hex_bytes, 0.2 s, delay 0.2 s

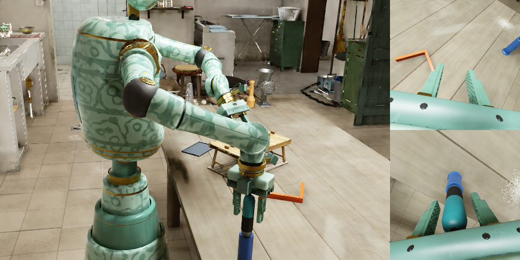R 154 577 972, 1 100 0, 83 0 -56, 56. L 195 503 1388, 51 64 -58, -75 0 -66, 40. Base. Camera 1507, 1 34 94, 100 -2 0

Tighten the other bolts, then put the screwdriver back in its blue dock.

8017FC61F8008008007E2800800800800800800A2D800800800
